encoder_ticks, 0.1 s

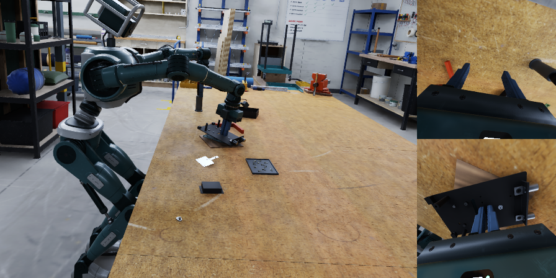R joints 105 15 -125 62 -51 74 -16, 552 -113 45, -16 11 -98, 76 -62 -19, 7. L joints 104 58 -93 106 -81 96 -132, 441 270 142, 0 -1 -100, 0 100 -1, 72. Torso joints 259. Base. Camera 429 -1716 511, 3 95 -30, 100 -1 6
3238,2222,624,2754,1472,2895,1860,7,3226,2706,989,3252,1132,3140,549,72,259,0,0,2048

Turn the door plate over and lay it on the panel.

3239,2222,624,2750,1470,2897,1858,0,3226,2706,989,3252,1131,3139,549,72,259,0,0,2048
